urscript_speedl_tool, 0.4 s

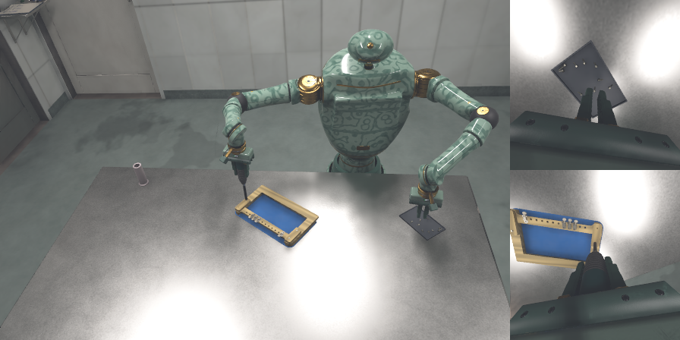R -170 1088 1211, 0 100 -1, -93 0 36, 35. L 514 1233 1050, 1 100 0, -95 1 30, 11. Base. Camera 1282, -7 66 74, 99 11 0

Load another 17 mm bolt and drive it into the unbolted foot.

speedl(in_tool([-0.006, 0.001, 0.000, 0.00, 0.00, 0.00]), a=5) # right
rq_move(196) # right
speedl(in_tool([0.000, 0.000, 0.000, 0.00, 0.00, 0.00]), a=5) # left
rq_move(230) # left
set_base([0.000, 0.000, 0.000])
